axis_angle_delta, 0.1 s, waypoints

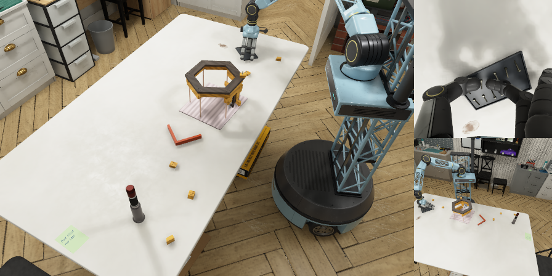R 552 -545 9, 0 4 -100, 7 100 4, 10, tips 0 -17 158, 30 123 159, 0 16 161, -30 124 157. Base. Camera 581 1306 1154, 9 -67 -73, -99 -13 0

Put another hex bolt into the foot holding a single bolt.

rotation: -0.17 -0.01 0.99 0.8; gripper: 0.1; thumb: 0.0 0.6 0.0; index: 0.0 0.2 -0.2; middle: 0.0 -0.8 -0.1; ring: 0.0 0.0 0.0
